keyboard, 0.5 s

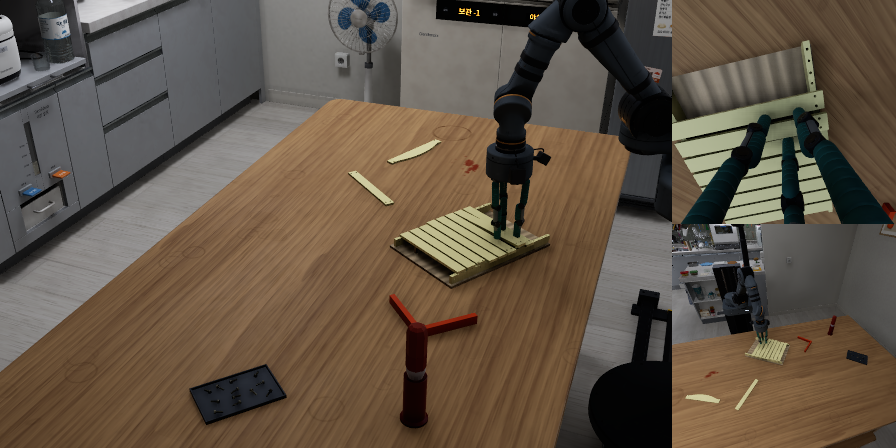R 369 897 1554, 3 100 -3, 90 -4 -43, 35. Base. Camera 945, -1 49 87, 100 2 0

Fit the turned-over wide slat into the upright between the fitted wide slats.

> d1 z15
